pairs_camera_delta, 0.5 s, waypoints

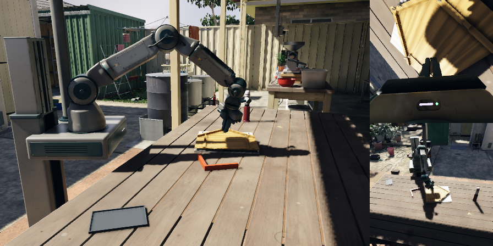R 186 28 1329, -15 79 60, 56 57 -61, 6. Base. Camera 451, -1 -97 -25

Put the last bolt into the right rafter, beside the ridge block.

position x=+5 y=-24 z=+75 rotation rx=+14.8 ry=-34.3 rz=-19.4 grip=-6 | base forward=+0 left=+0 turn_left=+0.0
